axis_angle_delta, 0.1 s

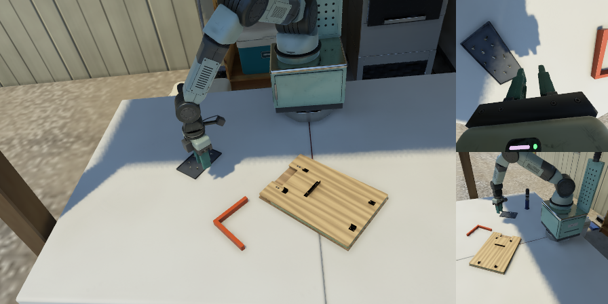R 370 -355 844, 0 0 -100, 77 64 0, 28. Camera 1205 -51 1654, -72 -19 -67, -10 98 -16

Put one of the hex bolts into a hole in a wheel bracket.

position: -2.5 -4.4 -0.3; rotation: 0.00 0.00 -1.00 1.5
